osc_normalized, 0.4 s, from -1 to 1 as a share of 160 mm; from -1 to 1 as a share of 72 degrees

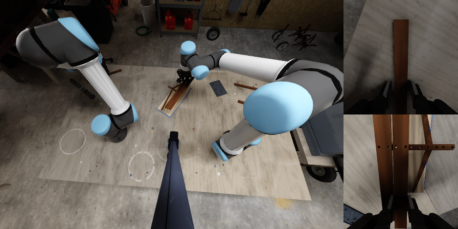R 450 -55 151, 9 -5 -99, 50 86 0, 23. L 592 627 30, 0 1 -100, -88 -48 -1, 34. Camera -103 4 839, 37 3 -93, 7 -100 0

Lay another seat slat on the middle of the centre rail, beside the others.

[0.000, 0.000, 0.000, 0.000, 0.000, 0.000, 0.69, 0.000, 0.000, -0.039, 0.000, 0.000, 0.000, 0.20]
